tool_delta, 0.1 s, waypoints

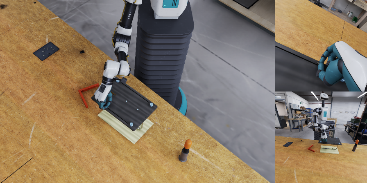R -89 1523 973, 18 96 -20, -65 -3 -76, 0, tips 18 40 106, 19 53 108, 6 44 68, -10 41 61, -21 40 55. Base. Camera 1703, 4 81 58, 100 -5 0

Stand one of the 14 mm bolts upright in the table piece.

R499499509t501502500i500497499m500500500r500499501l500500500 B500500500
